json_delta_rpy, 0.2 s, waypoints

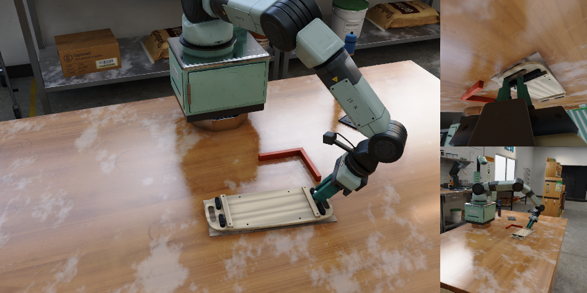R 470 122 796, -34 -40 -85, 78 -62 -2, 17. Camera 1178 -361 1541, -77 24 -59, 30 95 0

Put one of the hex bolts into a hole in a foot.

{"arm": {"position": {"x": 0.0, "y": 0.0, "z": 6.0}, "rotation": {"roll": 0.8, "pitch": -0.6, "yaw": -0.1}}}
